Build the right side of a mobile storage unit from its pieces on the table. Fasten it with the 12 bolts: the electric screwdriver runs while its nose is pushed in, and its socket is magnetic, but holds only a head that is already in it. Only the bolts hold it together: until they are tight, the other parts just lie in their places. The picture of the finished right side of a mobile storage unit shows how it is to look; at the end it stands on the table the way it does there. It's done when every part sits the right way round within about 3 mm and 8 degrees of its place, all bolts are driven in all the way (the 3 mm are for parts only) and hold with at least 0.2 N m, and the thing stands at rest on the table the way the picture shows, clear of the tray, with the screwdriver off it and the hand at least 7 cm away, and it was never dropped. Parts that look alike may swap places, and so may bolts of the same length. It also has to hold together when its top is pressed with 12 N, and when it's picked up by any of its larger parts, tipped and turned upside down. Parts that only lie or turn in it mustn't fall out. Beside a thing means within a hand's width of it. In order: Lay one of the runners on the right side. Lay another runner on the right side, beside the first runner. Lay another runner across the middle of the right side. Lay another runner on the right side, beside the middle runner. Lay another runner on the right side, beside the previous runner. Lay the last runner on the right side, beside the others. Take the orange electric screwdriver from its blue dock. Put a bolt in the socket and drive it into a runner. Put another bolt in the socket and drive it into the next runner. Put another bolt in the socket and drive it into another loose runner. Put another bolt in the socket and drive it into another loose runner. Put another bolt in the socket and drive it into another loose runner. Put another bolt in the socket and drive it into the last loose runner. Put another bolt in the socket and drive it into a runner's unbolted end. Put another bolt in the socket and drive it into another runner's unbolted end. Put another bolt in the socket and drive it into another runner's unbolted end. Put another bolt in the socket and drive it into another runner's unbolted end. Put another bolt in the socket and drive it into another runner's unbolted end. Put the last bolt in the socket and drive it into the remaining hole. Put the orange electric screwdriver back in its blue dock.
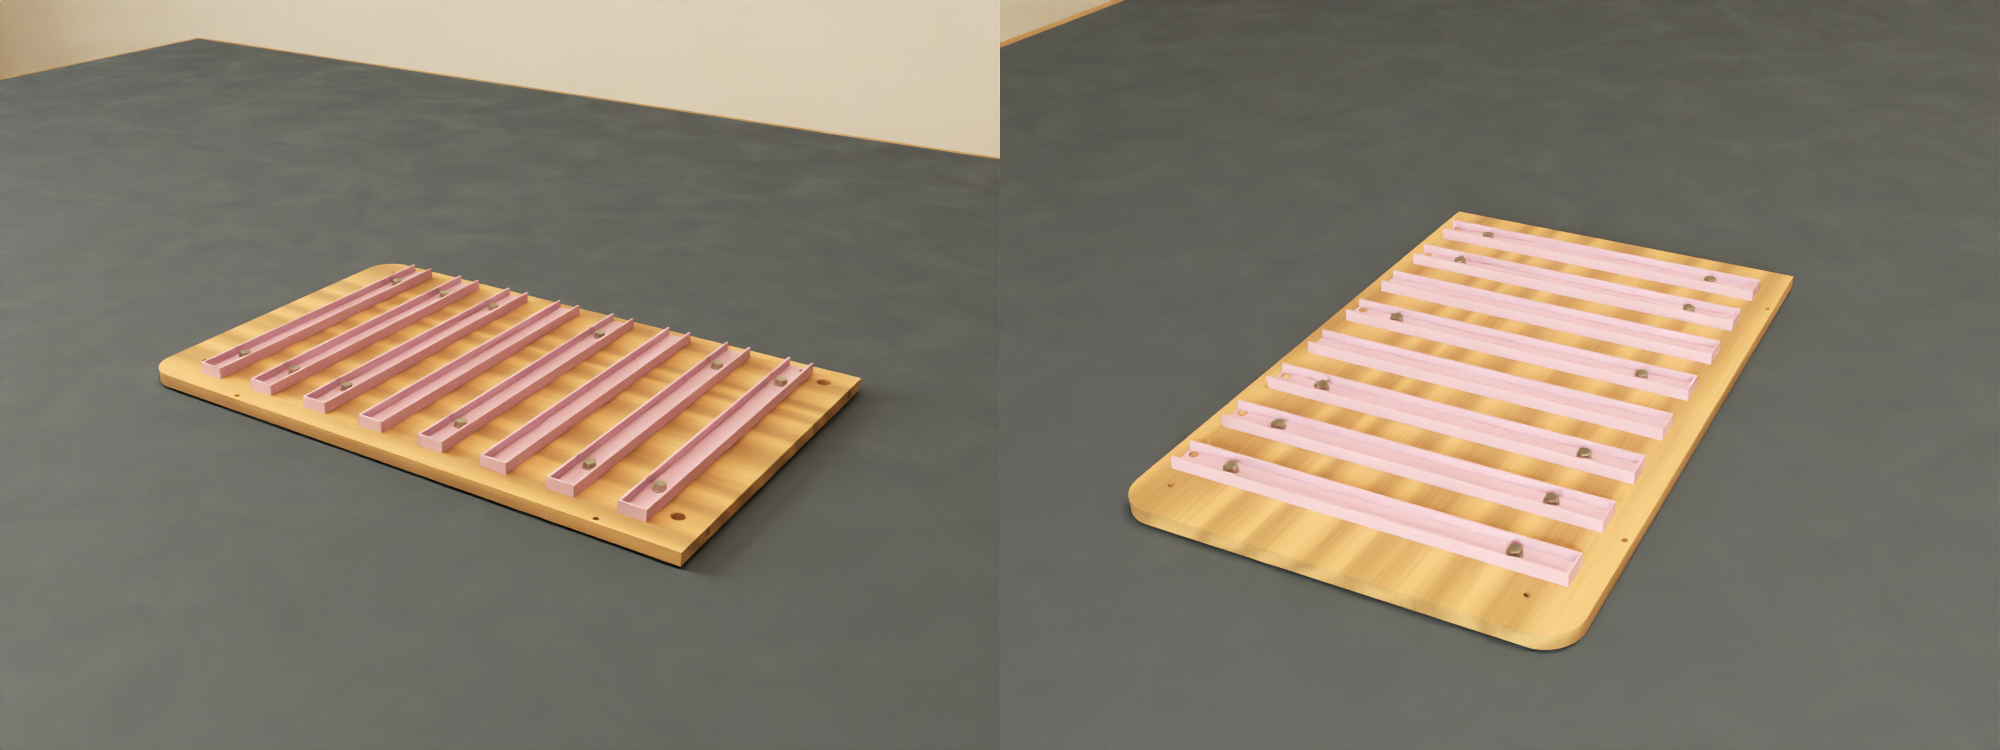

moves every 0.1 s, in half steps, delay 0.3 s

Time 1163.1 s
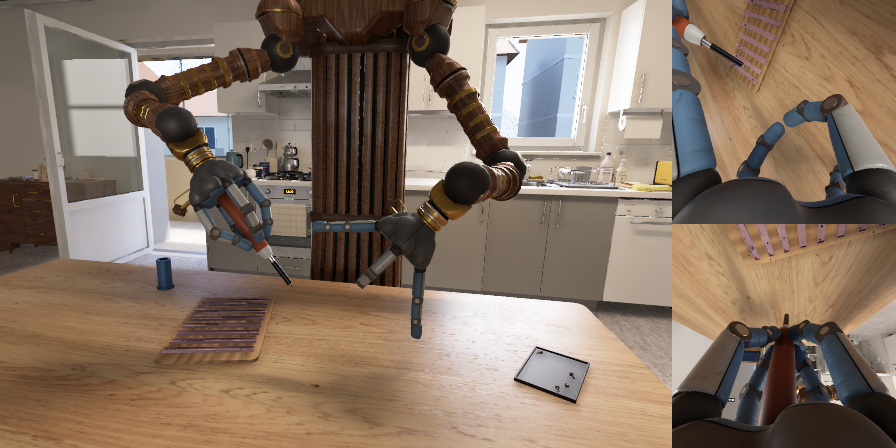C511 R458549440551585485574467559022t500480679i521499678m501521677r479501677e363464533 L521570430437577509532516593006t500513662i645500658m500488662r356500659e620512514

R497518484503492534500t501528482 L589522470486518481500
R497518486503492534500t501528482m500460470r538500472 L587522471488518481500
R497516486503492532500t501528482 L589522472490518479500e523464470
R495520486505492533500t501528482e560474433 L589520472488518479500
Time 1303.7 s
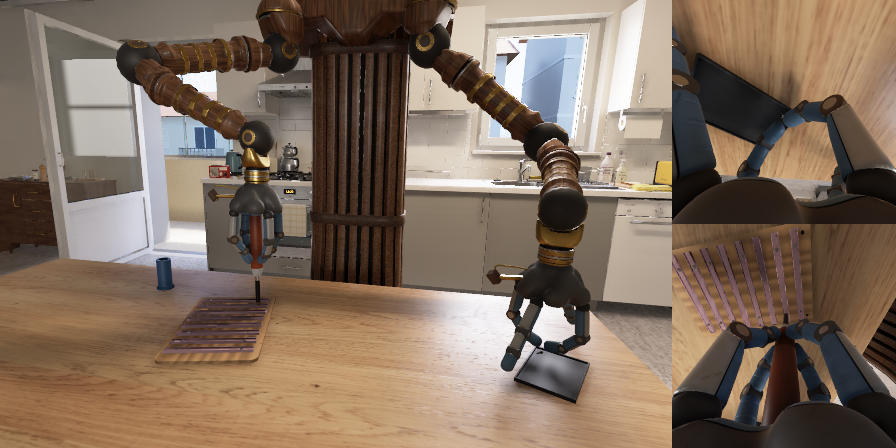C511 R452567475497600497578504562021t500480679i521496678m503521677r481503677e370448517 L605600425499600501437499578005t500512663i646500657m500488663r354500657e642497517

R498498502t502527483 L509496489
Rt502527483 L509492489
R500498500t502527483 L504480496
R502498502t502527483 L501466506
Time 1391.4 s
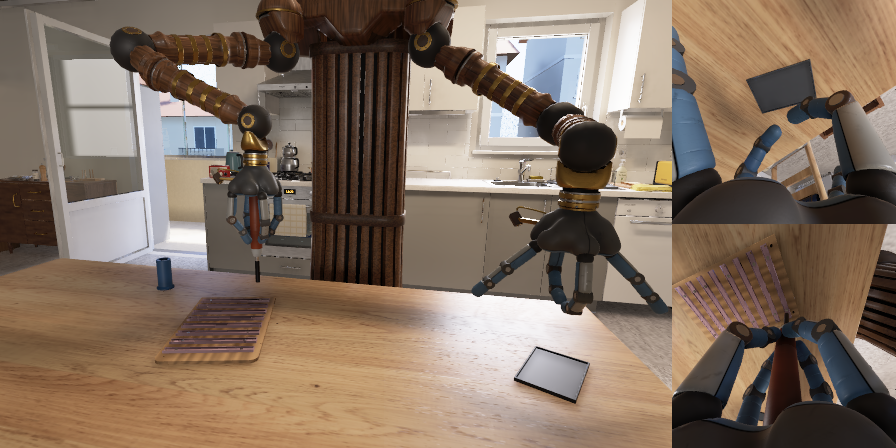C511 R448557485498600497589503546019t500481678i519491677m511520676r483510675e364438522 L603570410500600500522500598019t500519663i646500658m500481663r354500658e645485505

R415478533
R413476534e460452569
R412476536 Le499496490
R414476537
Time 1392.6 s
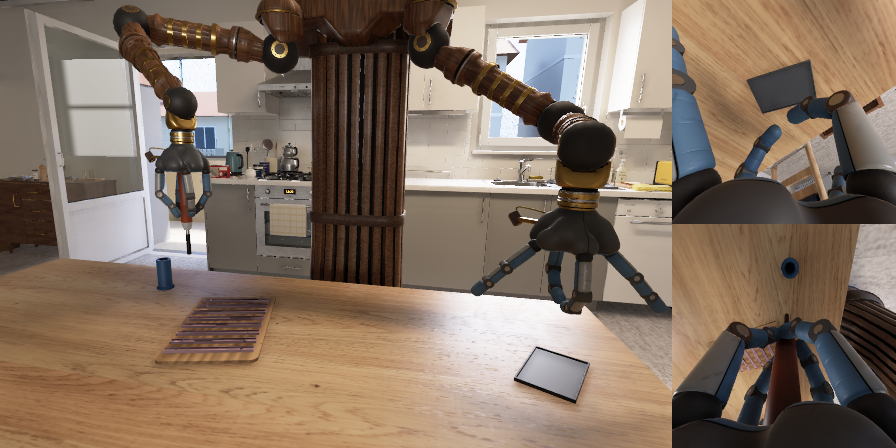C511 R393544505498600497589503546018t500481678i515487675m513519675r484514674e343408571 L602570410500600500522500598019t500519663i646500658m500481663r354500658e645484505

R450486522i465516473m485463473
R469490513m484463473r534482474
R483492507
Ri465517473r534481474
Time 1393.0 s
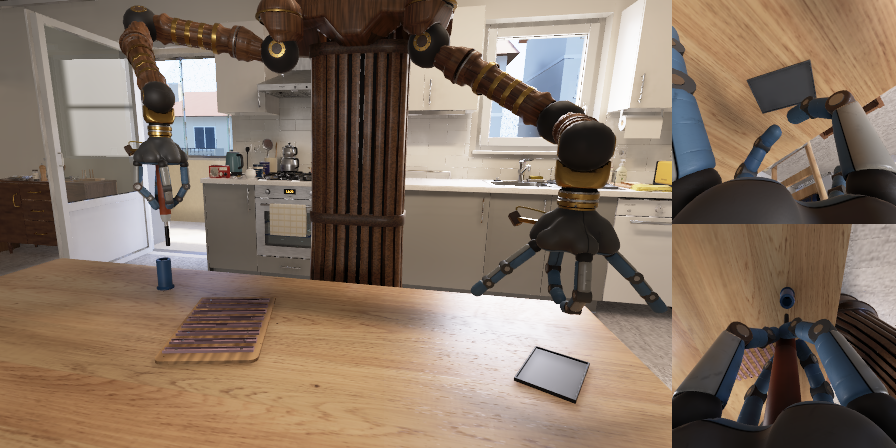C511 R378540511499600497589503546018t500481678i515488675m513519676r484513675e342405586 L602570410500600500522500598019t500519663i646500658m500481663r354500658e645484505

R500496502m483463473
Ri465518473
Rr534480474
Ri465519473
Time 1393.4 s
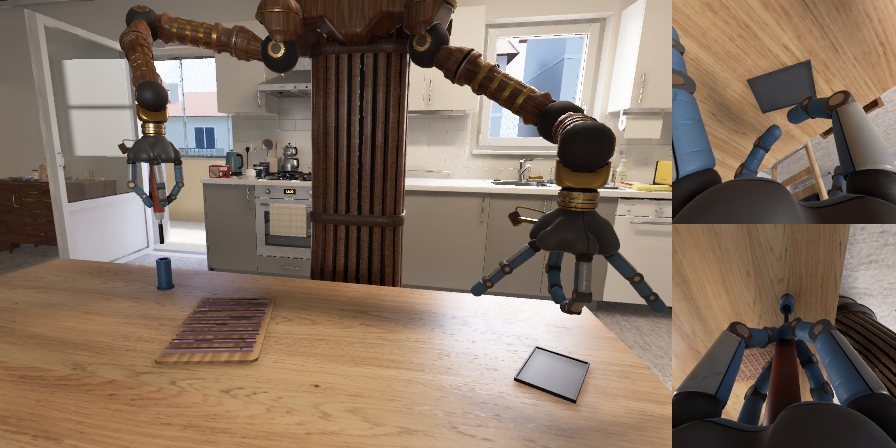C511 R376539512498600497589503546018t500481678i515488676m512519676r483513675e342404588 L602570410500600500522500598019t500519663i646500658m500481663r354500658e645484504

Rm483463472
Rt500528481r535480473
Ri465519473r535480473
hold
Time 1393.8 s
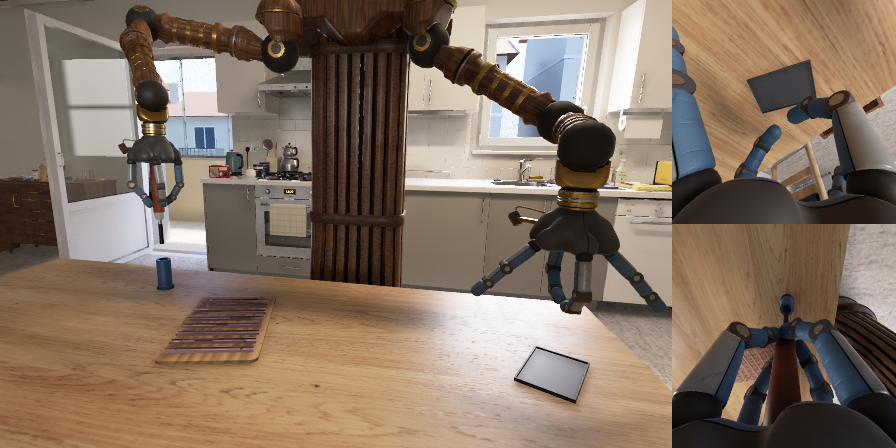C511 R376539512498600497589503546019t500481678i516488676m511519676r482512675e342404588 L602570410500600500522500598019t500519663i646500658m500481663r354500658e645484505

Ri466520473r537481472
Ri466520474
hold
hold
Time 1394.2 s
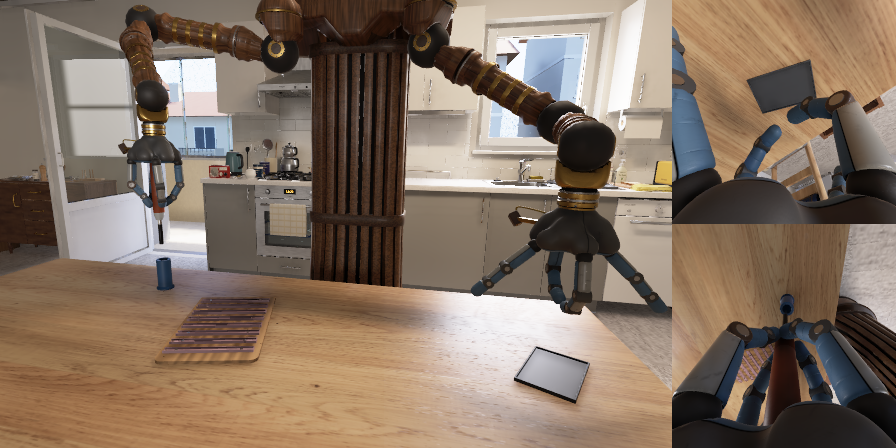C511 R376539512498600497589503546019t500481678i515489676m509519676r481510676e342404588 L602570410500600500522500598019t500519663i646500658m500481663r354500658e645484505

Rt499528481
Rt499528481i466520474r538481471
Rt499528481
Rt499528481i466521474
Rt499528481
Rt499528481i467521475
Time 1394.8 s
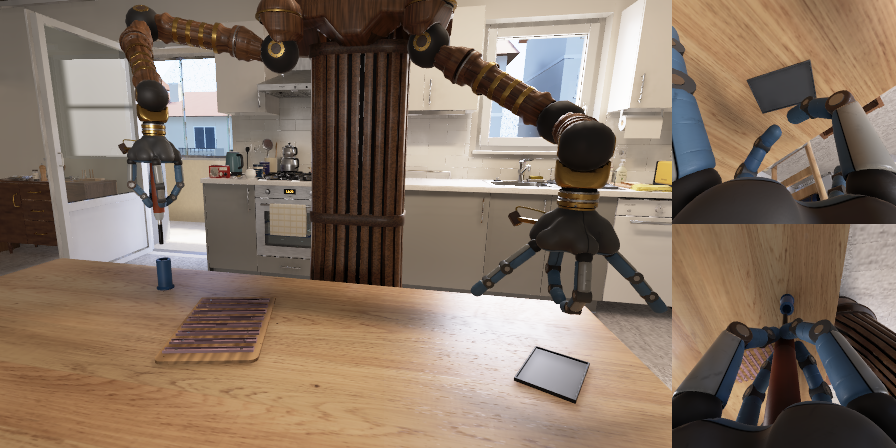C511 R376539512498600497589503546019t500481678i516489676m509520676r481510676e342404588 L602570410500600500522500598019t500519663i646500658m500481663r354500658e645484505

R502504502t499528481
R502512502t499528481
R502528504t499528481m489462471
R501544506t498528481
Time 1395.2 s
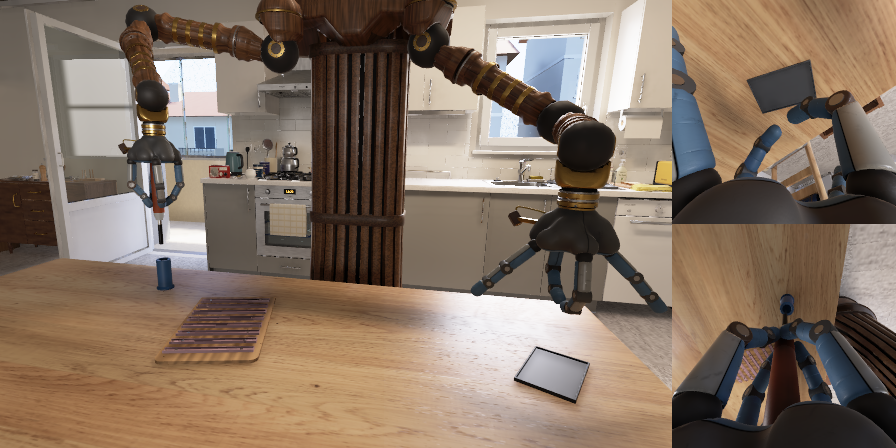C511 R376540512498600497589503546019t500481678i515490676m507520676r480509676e342404588 L602570410500600500522500598019t500519663i646500658m500481663r354500658e645484505

R503550506t498528481i468521476r540483470
R502546504t498528482
R502544504t498528482m490461471
R502542502t498528482
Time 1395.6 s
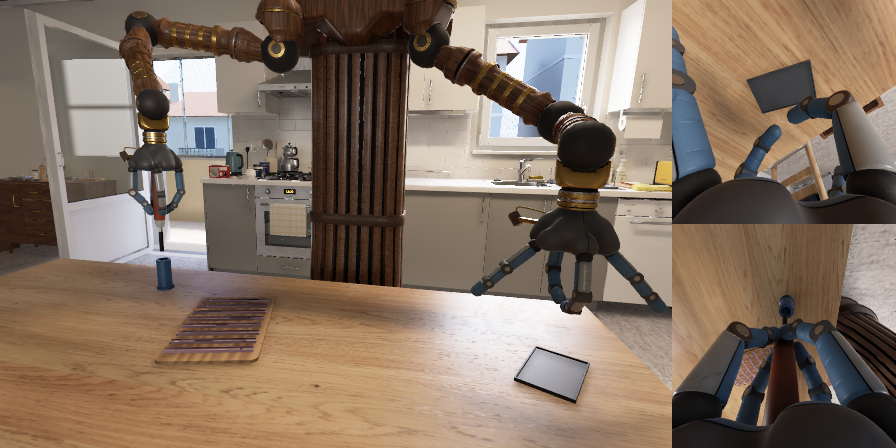C511 R376549512498600497589503546020t500481678i515490676m507520676r479509676e341413586 L602570410500600500522500598019t500519663i646500658m500481663r354500658e645484505

R502540500t498528481r540483469e499550494
R502540500t498528481i469521477e499564510
R500536502t498528481m491461470
R502528504t498528481
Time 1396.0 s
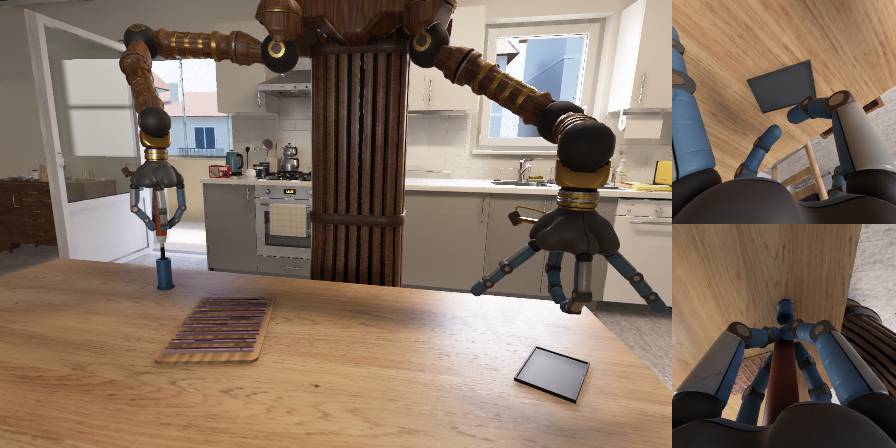C511 R376559513498600497589503546020t500481678i515490676m507520677r479509676e340422586 L602570410500600500522500598019t500519663i646500658m500481663r354500658e645484505

R500520502t497528482
R502522502t497528482i469521478
R502516502t497528481
R502512502t497528481i470521478m492461470
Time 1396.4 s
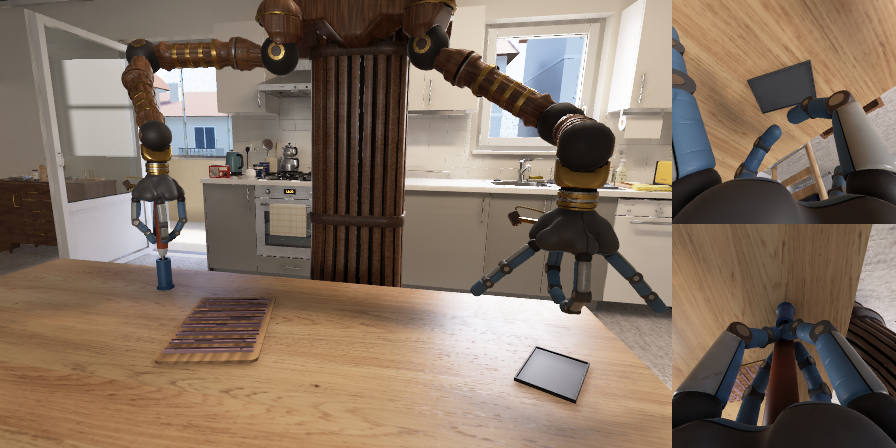C511 R376567513498600497589503546020t500481678i515490676m507520677r479509676e340431587 L602570410500600500522500598019t500519663i646500658m500481663r354500658e645485505

Rt497527481
Rt497527481r541484468
Rt497527481
R502498502t497527482i470522479
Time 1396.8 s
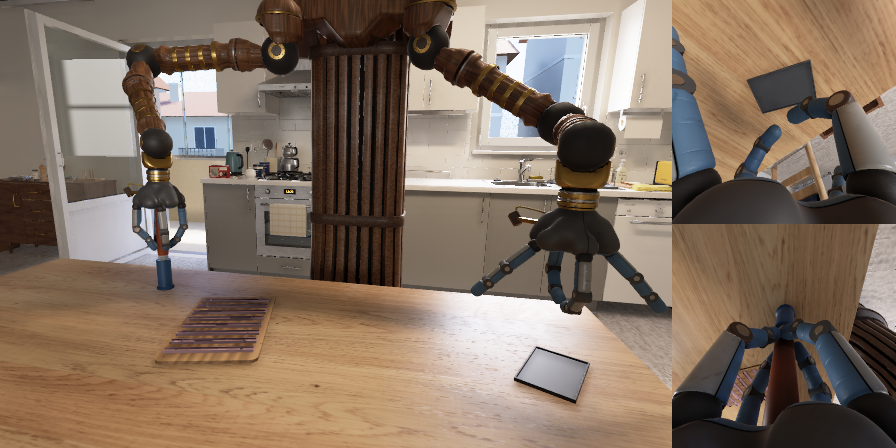C511 R376571513498600497589503546020t500481678i516490676m507520677r480509676e341434586 L602570410500600500522500598019t500519663i646500658m500481663r354500658e645485505

Rt497527482m492460469
Rt496527482i471522479
Rt496527482
Rt496527482m493461470
R502498502t498516491i481509489m496476485r526491484
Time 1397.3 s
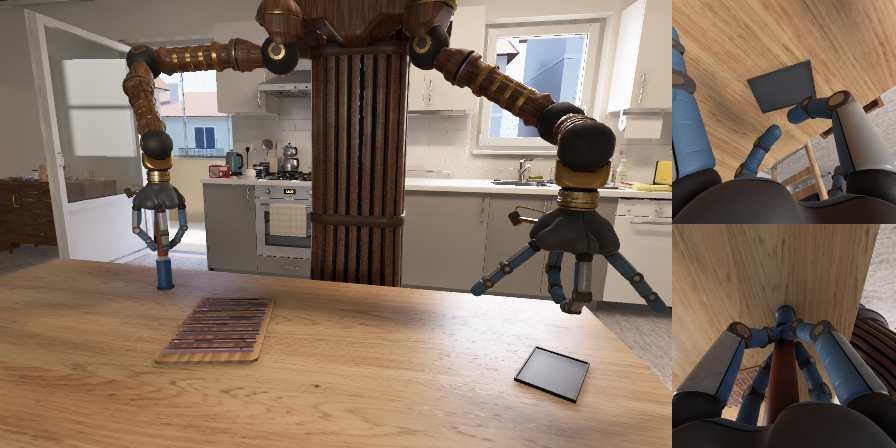C511 R376571513498600497589503546019t500481678i516490676m507520677r480509676e341434586 L602570410500600500522500598019t500519663i646500658m500481663r354500658e645485505

Rt500501499i498501499m500497499r503499499
Rt500499500i501500500m500501500r499500500
Rt500499500i502501500m499501500r498499500
Rt500499500i502502500m499502500r498499500
Rt500498500i502502500r498499500
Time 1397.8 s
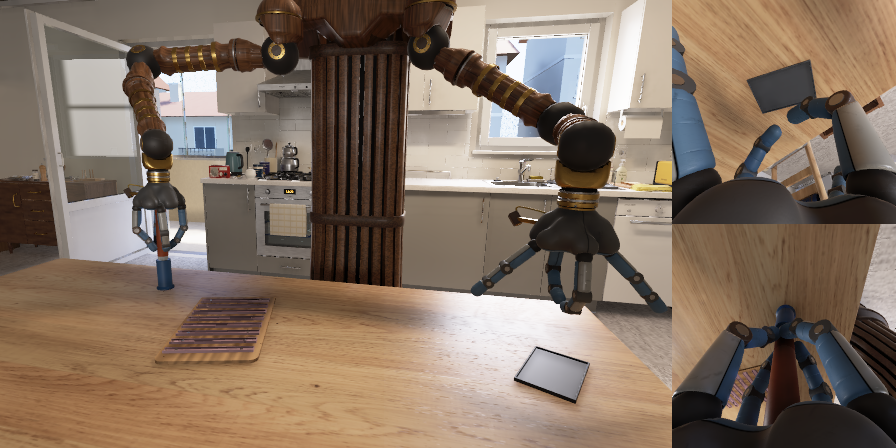C511 R376571513498600497589503546023t500479679i517488677m509521677r478510677e341434586 L602570410500600500522500598019t500519663i646500658m500481663r354500658e645485505

Rt500491499i511505501m496509500r491496501
Rt500485499i520509501m494516501r483492501
Rt500482500i524509502m494520502r480492502
Rt500482500i521506501m496520501r480495501
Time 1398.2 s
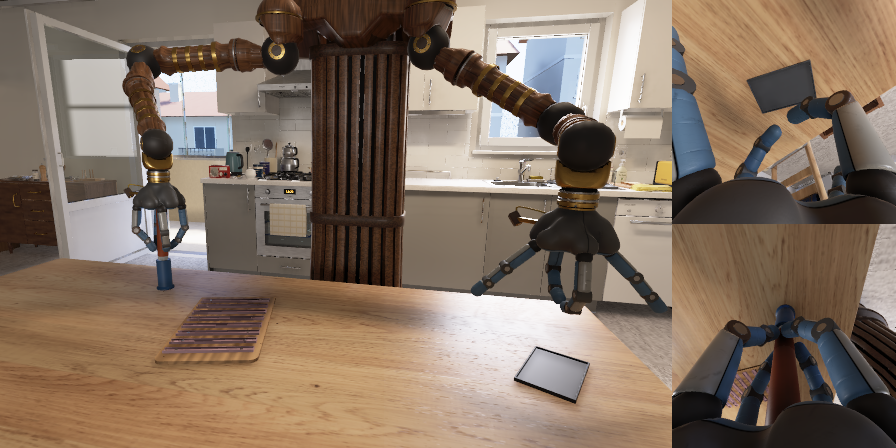C511 R376571513498600497589503546029t500476679i521490677m507524677r475509677e341434586 L602570410500600500522500598019t500519663i646500658m500481663r354500658e645485504

Ri513503501m497512501r489497501
Rt500494500m498505500r496499500
Rm499501500
hold
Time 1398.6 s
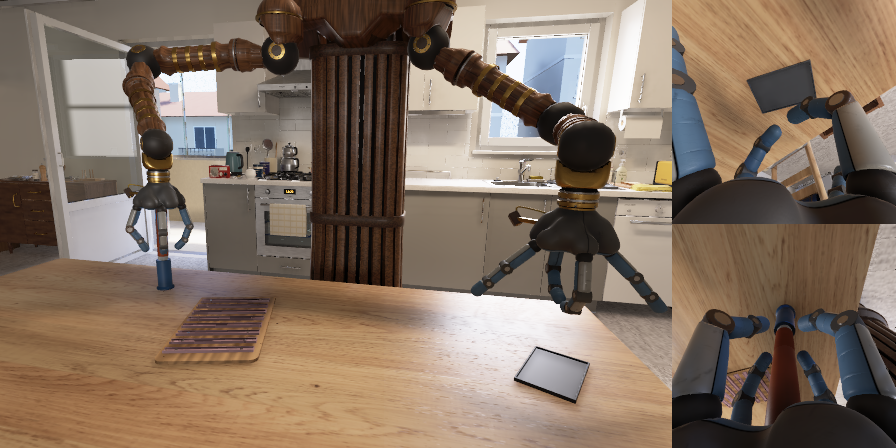C511 R376571513498600497589503546072t500454678i545499678m501546679r453501679e341434586 L602570410500600500522500598019t500519663i646500658m500481663r354500658e645485505

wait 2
R502496502r500499500
R502490502
R500478502
R502460502
R502446504
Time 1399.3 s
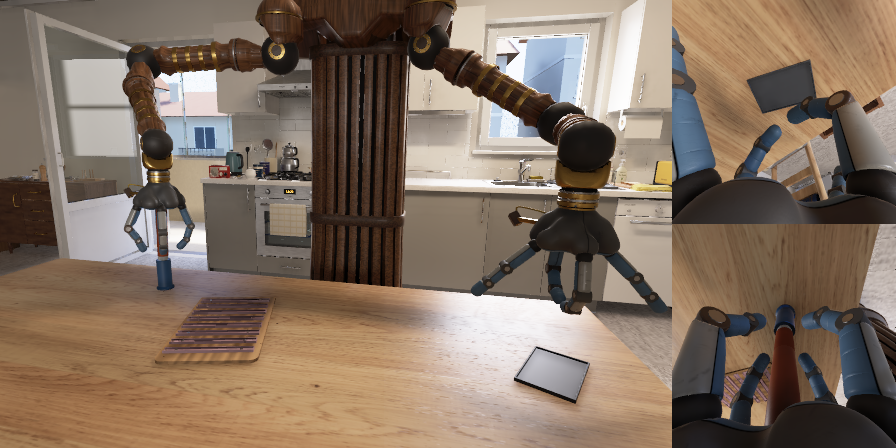C511 R376570513498600497589503546075t500453679i547500679m500547679r453500679e341433586 L602570410500600500522500598019t500519663i646500658m500481663r354500658e645485505

R500438502
R502436502
R502432502
R500432502
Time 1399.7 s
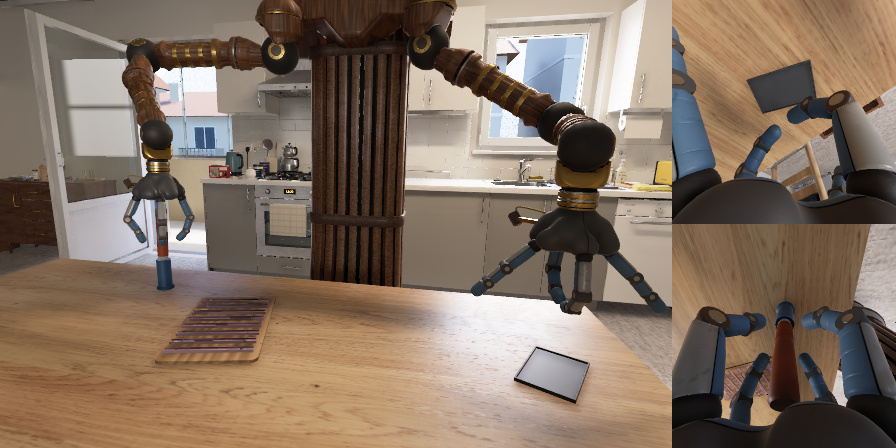C511 R376559513498600497589503546075t500453679i547500679m500547679r453500679e340425589 L602570410500600500522500598019t500519663i646500658m500481663r354500658e645485505

R500432500
R500436500
R502444502e506452499
R502456502
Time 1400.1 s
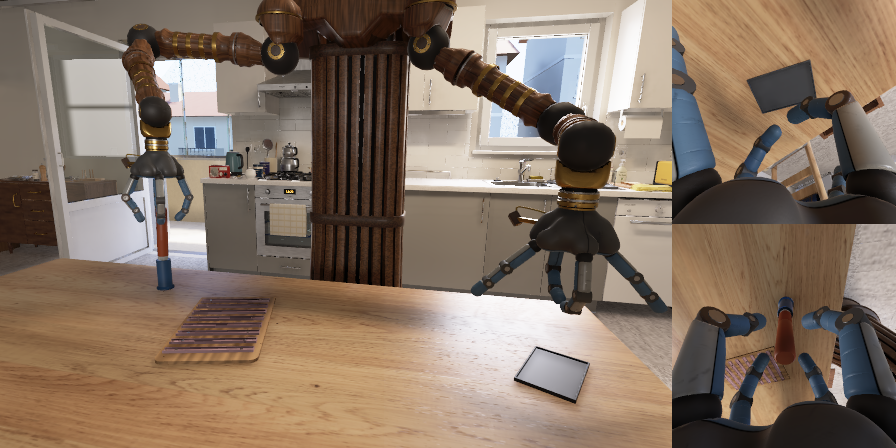C511 R376546513498600497589504546075t500453679i547500679m500547679r453500679e341413592 L602570410500600500522500598019t500519663i646500658m500481663r354500658e645485504

R500470502
R500484502
hold
hold
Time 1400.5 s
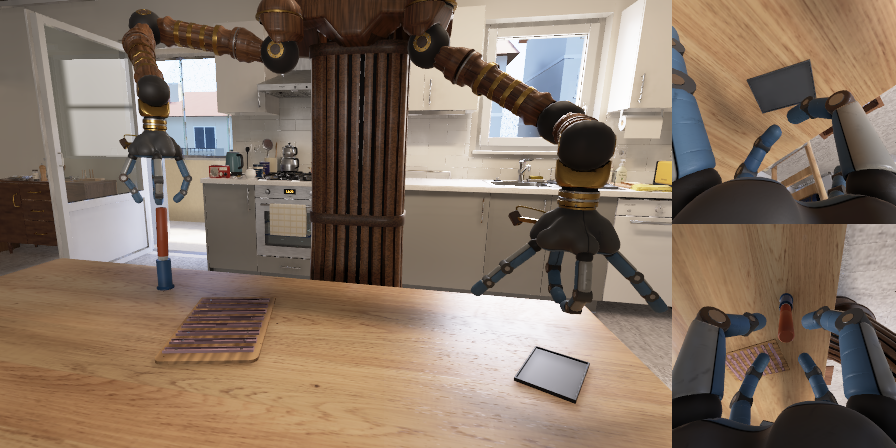C511 R377535513498600497589503546075t500453679i547500679m500547679r453500679e342404593 L602570410500600500522500598019t500519663i646500658m500481663r354500658e645484504

hold
hold
hold
hold
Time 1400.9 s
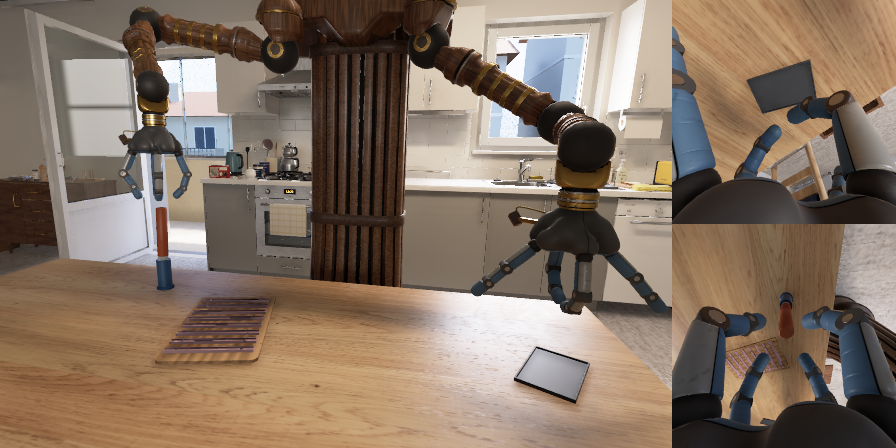C511 R376533513498600497589503546075t500453679i547500679m500547679r453500679e342403593 L602570410500600500522500598019t500519663i646500658m500481663r354500658e645484504

hold
hold
hold
hold
